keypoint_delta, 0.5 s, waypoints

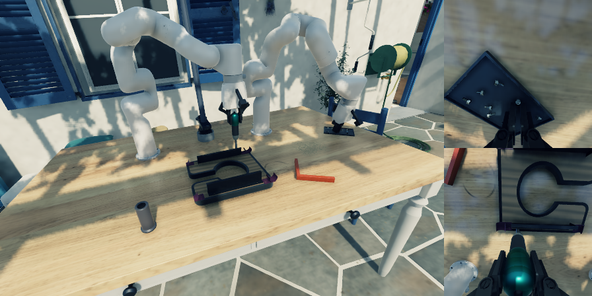R 32 280 816, -1 100 0, -95 -1 -31, 36. L 602 456 1028, -8 98 19, -91 0 -41, 7. Camera 487, -4 46 89, 100 8 0

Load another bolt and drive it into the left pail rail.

R498507501466500488535501510 L499499501496501497504501501
